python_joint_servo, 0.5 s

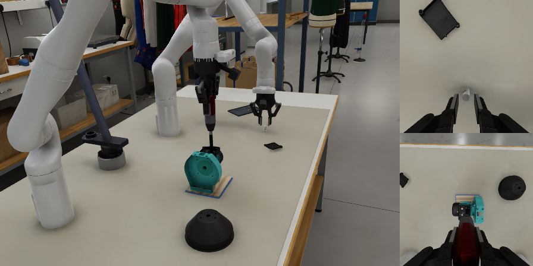R joints 13 35 -53 79 27 80 -64, 415 -3 274, 0 0 -100, 2 -100 0, 30. L joints -38 40 -27 109 28 38 75, 459 468 57, 0 0 -100, -99 -15 0, 28. Camera 821 -890 605, -41 82 -39, 90 42 -6
right.servo_j([0.219, 0.603, -0.922, 1.375, 0.476, 1.395, -1.111])
right.gripper.move(0.030)
left.servo_j([-0.657, 0.691, -0.472, 1.907, 0.491, 0.661, 1.304])
left.gripper.move(0.028)

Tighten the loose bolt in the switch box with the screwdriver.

right.servo_j([0.217, 0.606, -0.919, 1.386, 0.478, 1.382, -1.111])
right.gripper.move(0.000)
